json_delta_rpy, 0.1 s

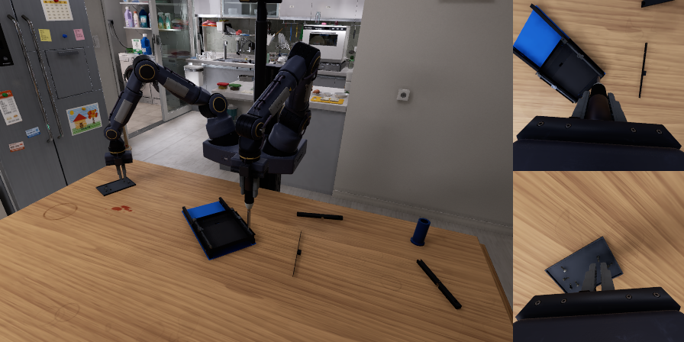R 373 -526 39, 0 0 -100, -67 75 0, 8. L 522 182 213, -1 0 -100, 1 100 0, 32. Base. Camera 1301 503 723, -83 -32 -46, -37 93 3

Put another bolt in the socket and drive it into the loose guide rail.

{"right": {"grip": 0.08}, "left": {"position": {"x": 0.1, "y": 1.2, "z": -3.6}, "grip": 0.00}}
